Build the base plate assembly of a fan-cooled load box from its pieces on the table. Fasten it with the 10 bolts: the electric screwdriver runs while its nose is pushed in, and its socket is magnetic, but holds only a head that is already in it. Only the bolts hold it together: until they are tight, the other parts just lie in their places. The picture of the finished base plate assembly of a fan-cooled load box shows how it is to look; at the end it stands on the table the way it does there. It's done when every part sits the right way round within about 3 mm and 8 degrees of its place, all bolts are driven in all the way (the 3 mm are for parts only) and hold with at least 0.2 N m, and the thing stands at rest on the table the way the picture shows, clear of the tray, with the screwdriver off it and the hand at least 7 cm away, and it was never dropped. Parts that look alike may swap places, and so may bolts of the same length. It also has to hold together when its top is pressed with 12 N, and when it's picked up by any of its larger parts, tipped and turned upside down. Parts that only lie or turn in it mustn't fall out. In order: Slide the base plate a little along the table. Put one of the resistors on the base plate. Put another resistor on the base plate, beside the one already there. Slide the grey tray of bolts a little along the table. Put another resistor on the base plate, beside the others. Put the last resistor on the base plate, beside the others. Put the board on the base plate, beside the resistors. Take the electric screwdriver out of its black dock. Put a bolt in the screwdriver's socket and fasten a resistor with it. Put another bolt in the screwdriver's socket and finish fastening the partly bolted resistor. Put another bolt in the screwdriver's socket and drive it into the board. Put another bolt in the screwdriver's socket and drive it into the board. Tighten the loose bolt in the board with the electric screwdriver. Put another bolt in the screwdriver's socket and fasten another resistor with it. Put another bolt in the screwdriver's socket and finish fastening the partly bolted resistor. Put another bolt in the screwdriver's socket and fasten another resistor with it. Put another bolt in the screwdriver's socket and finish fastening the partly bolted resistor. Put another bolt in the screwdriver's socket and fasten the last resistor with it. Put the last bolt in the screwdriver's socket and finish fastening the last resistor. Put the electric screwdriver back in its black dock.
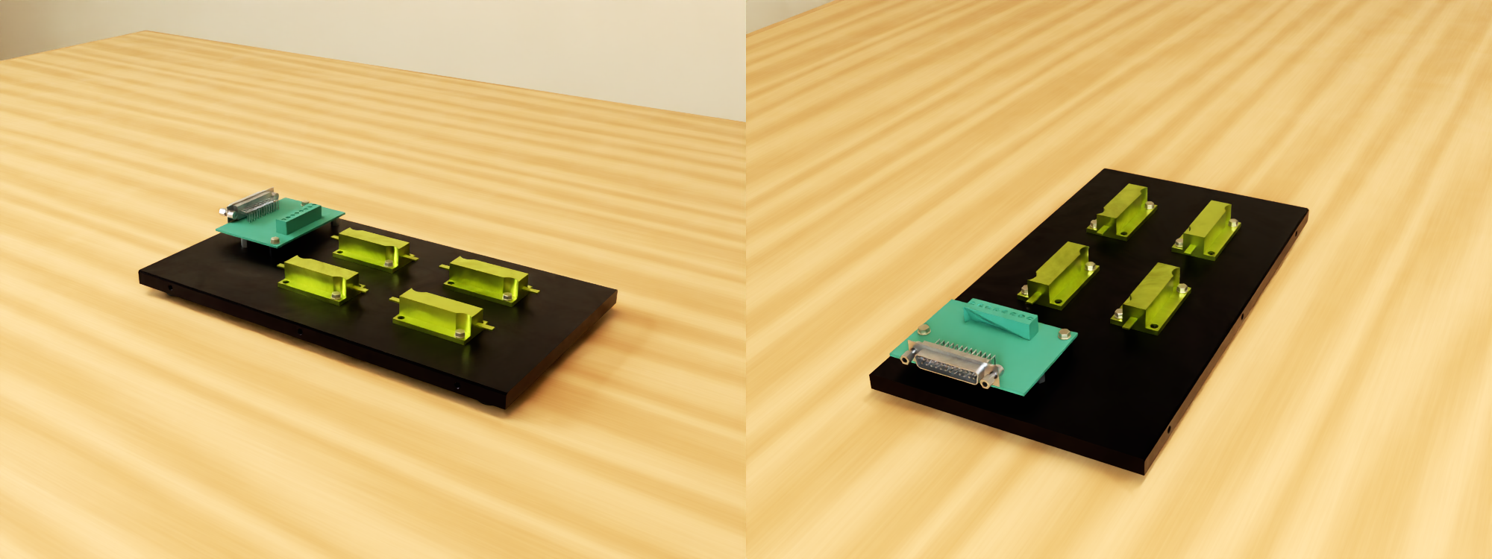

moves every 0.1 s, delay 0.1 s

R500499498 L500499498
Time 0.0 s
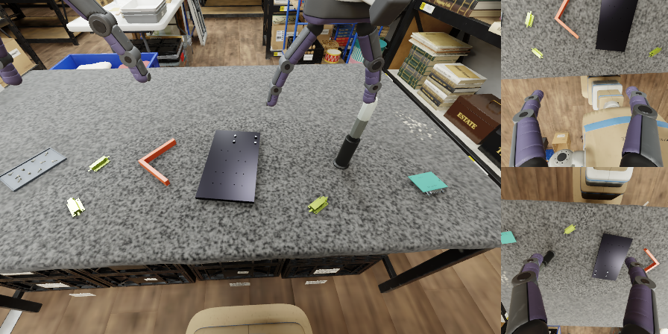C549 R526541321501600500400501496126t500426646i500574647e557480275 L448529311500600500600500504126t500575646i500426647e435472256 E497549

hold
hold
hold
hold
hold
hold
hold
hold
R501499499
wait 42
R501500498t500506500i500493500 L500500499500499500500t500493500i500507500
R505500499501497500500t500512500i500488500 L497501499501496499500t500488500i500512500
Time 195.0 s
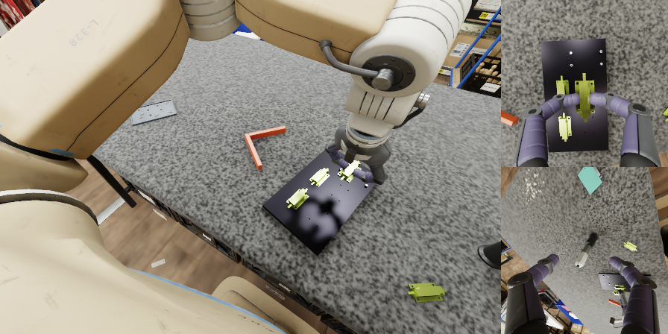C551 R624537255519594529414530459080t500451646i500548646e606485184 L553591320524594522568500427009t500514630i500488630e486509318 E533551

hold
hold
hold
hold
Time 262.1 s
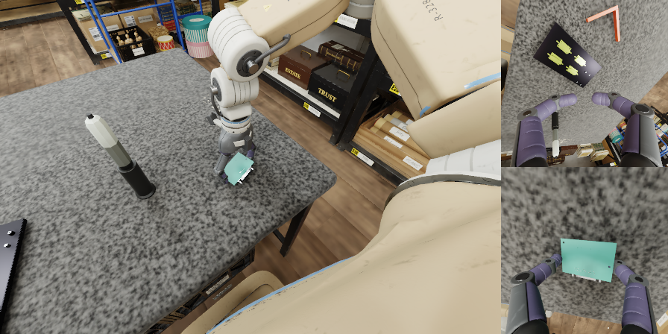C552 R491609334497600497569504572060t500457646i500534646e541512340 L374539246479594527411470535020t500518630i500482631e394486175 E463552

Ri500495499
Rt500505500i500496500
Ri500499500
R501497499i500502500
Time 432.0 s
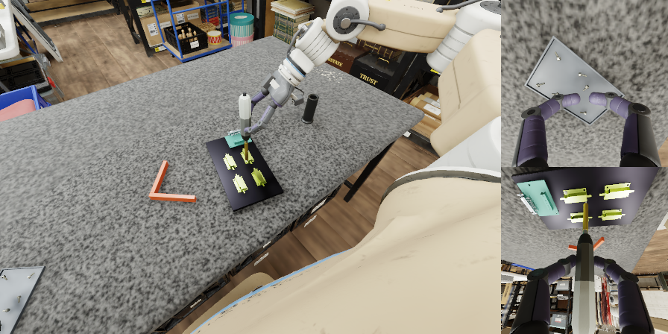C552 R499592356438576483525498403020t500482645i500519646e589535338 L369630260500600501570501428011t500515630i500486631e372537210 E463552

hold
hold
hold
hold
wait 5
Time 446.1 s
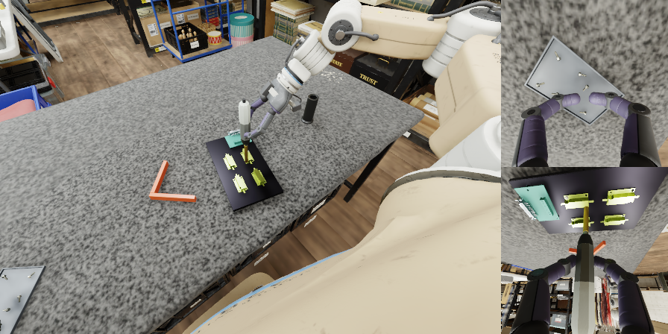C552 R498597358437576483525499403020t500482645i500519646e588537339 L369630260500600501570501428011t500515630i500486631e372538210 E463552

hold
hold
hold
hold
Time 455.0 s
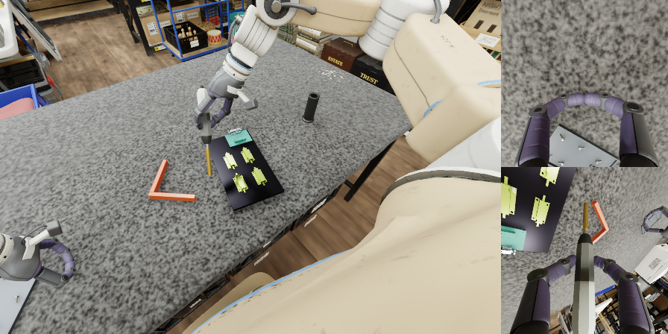C552 R471591354448584485438451439020t500482646i500518646e558533346 L401630283517598514562500422000t500507630i500494631e379541224 E463552

R481516480476535488500 L524509518504502496500i500515490
R482515476476536488500 L517509512503501498500
R484515471476536488500 L510508506
R487515468477536488500e482510497 L505506501501500499500
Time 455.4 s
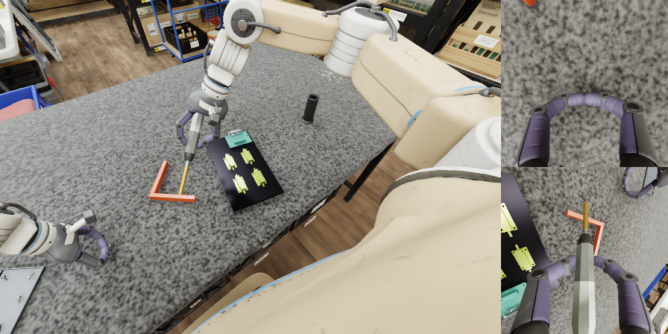C552 R462600346455587479412453498020t500482646i500518646e546539346 L413634291523596518560500420000t500507630i500494631e383547230 E463552

R488517464477535489500 L501504499
R489518462478533489500
R488520462480529490500
R487522465483525492500
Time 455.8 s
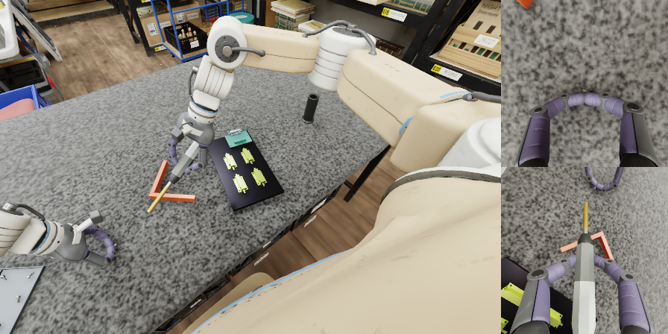C552 R456607331457586472419478555020t500482646i500519646e540546344 L414636292524595518560500420000t500507630i500494631e383548230 E463552

R486521470488519495500
R486520475491513496500 Li500515489
R488517482495508498500
R490512488498504499500
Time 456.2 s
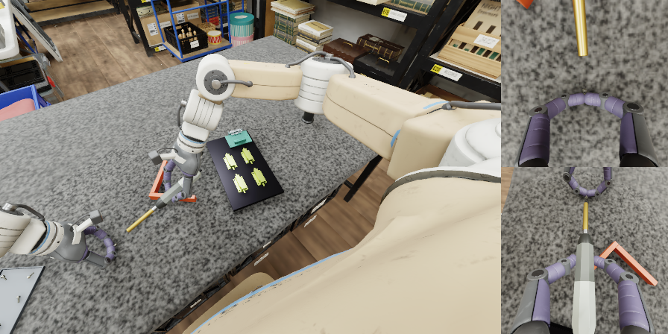C552 R449617319457584468438498579020t500482645i500519646e534556341 L414636292524595519560500420000t500507630i500494631e383548230 E463552

R493507492
R495504495
R498501498
hold
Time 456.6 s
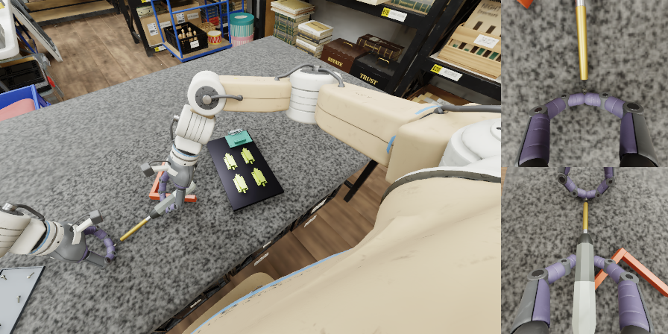C552 R446622315456584468441500581020t500482645i500519646e530559339 L414636292524595519560500420000t500507630i500494631e383548230 E463552

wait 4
L501499499
L501500499
hold
L501500499
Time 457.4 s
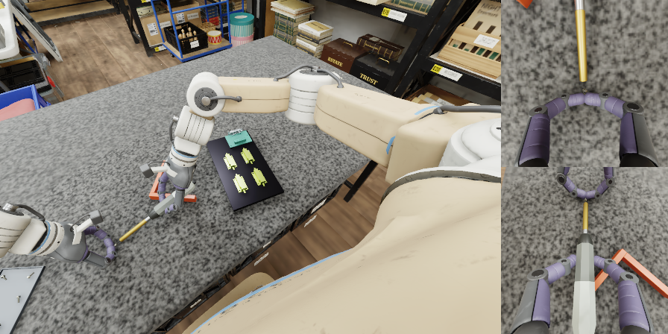C552 R445622315456584468441500581020t500482645i500519646e530559338 L414636292524595519560500420000t500507630i500494631e383548230 E463552

R501498499 L501501499
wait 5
Le503515499
hold
hold
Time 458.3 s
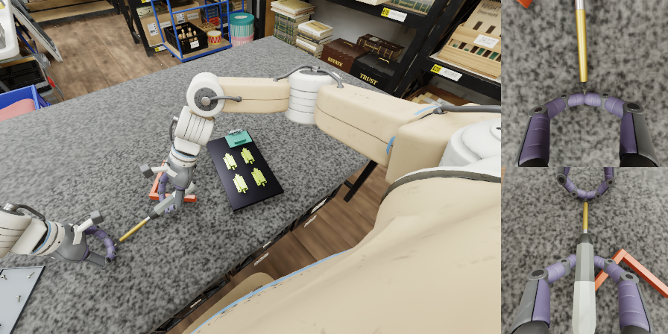C552 R445622315456584468441500581020t500482645i500519646e530559338 L414636293524595519560501420000t500507630i500494631e383551230 E463552

L501500499
hold
hold
Lt500492496
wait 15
Li500515488
hold
hold
hold
hold
hold
hold
hold
hold
hold
hold
R501498499
R499500497
R498502494
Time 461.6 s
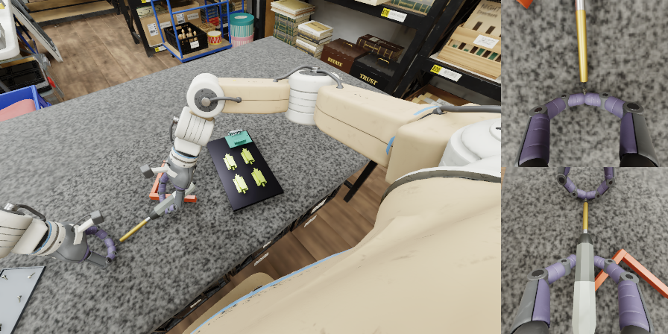C552 R445623315456584468441500581020t500482645i500519646e530560338 L414637293524595519560501420000t500507630i500494631e384552230 E463552

R498502494 Lt500493496
R498500496 L501499499
R498499498
R498499497 L501500499
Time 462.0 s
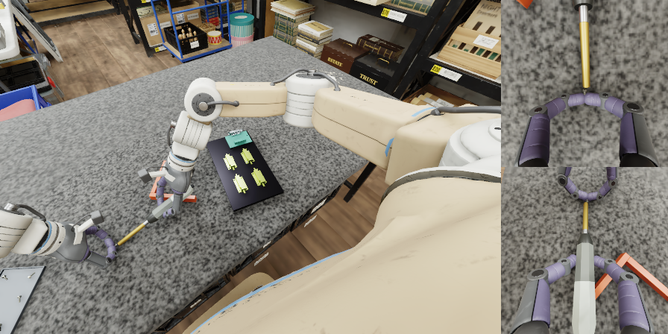C552 R444624313456584468441500581020t500482645i500519646e528560338 L414637293524595519560501420000t500507630i500494631e384552230 E463552

R498499497
R498498497
R497498496
R496498495
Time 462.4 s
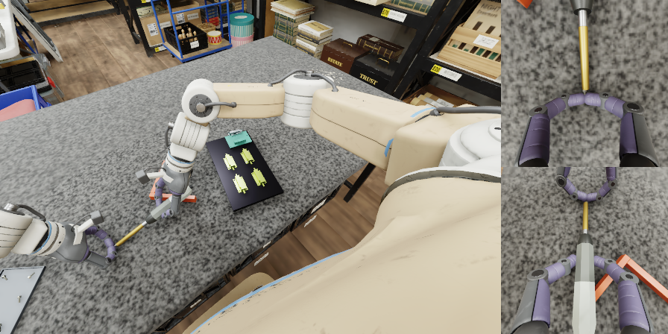C552 R443624313456584468441500581020t500482645i500519646e527561337 L414637292524595519560501420000t500507630i500494631e383552230 E463552

R496499494 L501500499
R496499495
R496499495
R496498494
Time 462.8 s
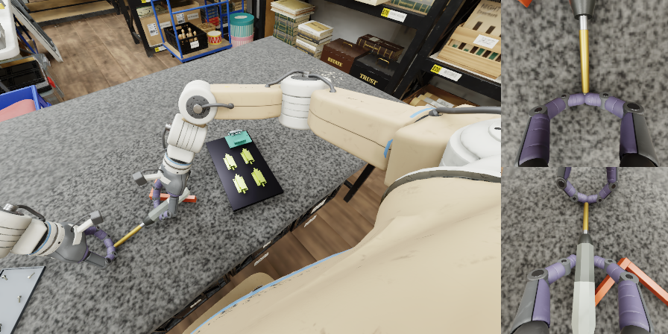C552 R442624312456584468441500581020t500482645i500519646e526561336 L413637292524595519560501420000t500507630i500494631e383552230 E463552

R495498494
R495499494
R496499495
R497498495
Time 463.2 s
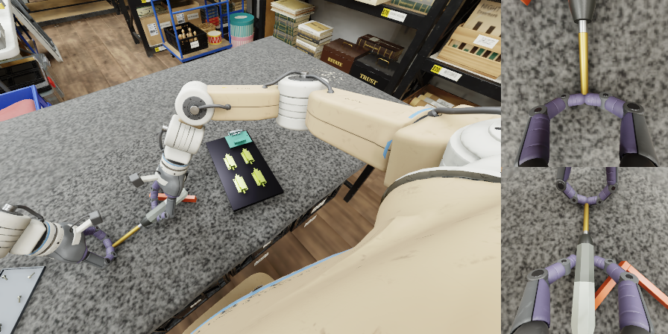C552 R440624311456584468441500581020t500482645i500519646e525561336 L413637292524595518560501420000t500507630i500494630e383552229 E463552

Lt500494498i500514490
Lt500495498i500513491
R498499496 L505500501t500496499i500512492
Li500511493
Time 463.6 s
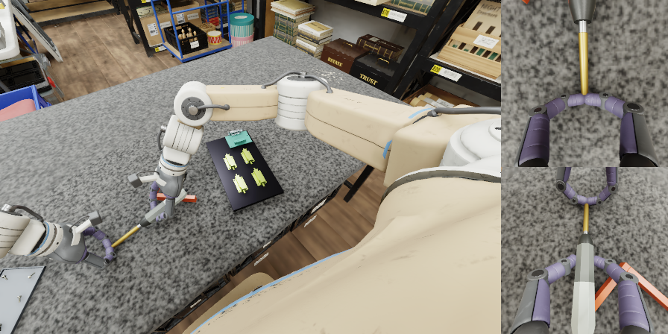C552 R440624311456584468441500581020t500482645i500519646e524561336 L413637292524595518560500420000t500507629i500494630e383552229 E463552

R501498497 Lt500497500i500509494
R503498499 Lt500498500i500507496
R504498500
R504499501
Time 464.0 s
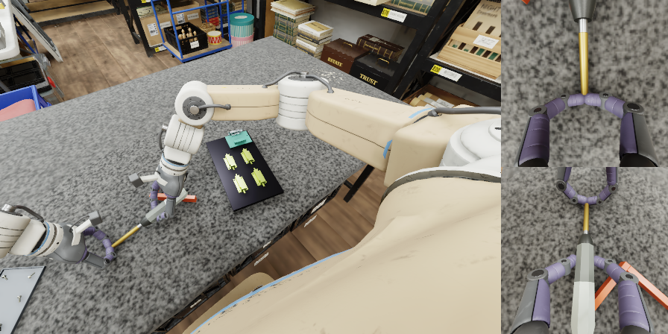C552 R441624311456584468441500581020t500482645i500519646e525561336 L413637292524595518560501420000t500507629i500494630e383552229 E463552

R503499500 L504499500
hold
L502500500
hold
